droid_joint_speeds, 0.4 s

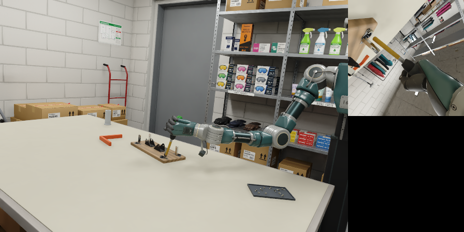R joints 24 15 33 66 -97 -27 -4, 539 -664 171, -18 -97 18, 98 -19 -3, 0, tips 35 64 103, 20 38 68, 6 37 68, -9 33 63, -22 31 60. Torso joints 699. Base. Camera 1483 64 420, -79 -58 -18, -60 79 9

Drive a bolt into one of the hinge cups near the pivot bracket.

[0.00, 0.00, 0.00, 0.00, 0.00, 0.00, 0.00, 1.00, 0.000, 0.000, 0.000, 0.004, -0.001, -0.001, 0.000, 0.000, 0.000, 0.000, 0.000, 0.000, 0.000, 0.000, 0.000, 0.000, 0.000, 0.000, 0.000]
